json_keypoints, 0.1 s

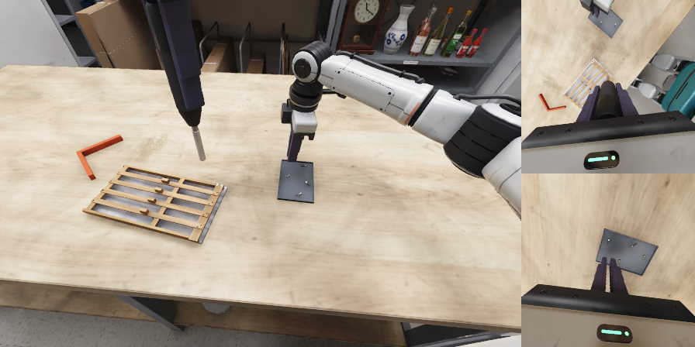R 593 -175 59, 7 3 -100, -99 15 -7, 8. L 456 39 340, 0 0 -100, -88 -47 0, 36. Base. Camera 148 -13 499, 66 -11 -74, -16 -99 0
{"right": {"points": [584.5, -178.7, 178.4, 607.0, -177.1, 59.7, 579.3, -173.0, 57.9]}, "left": {"points": [455.9, 38.9, 460.4, 431.5, 26.1, 340.2, 481.2, 52.5, 340.5]}, "base": [0.0, 0.0, 0.000]}

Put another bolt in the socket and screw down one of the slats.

{"right": {"points": [596.1, -201.9, 166.5, 612.7, -198.2, 46.9, 584.6, -190.9, 46.7]}, "left": {"points": [454.6, 38.7, 461.3, 434.2, 28.4, 341.2, 475.2, 50.1, 341.4]}}
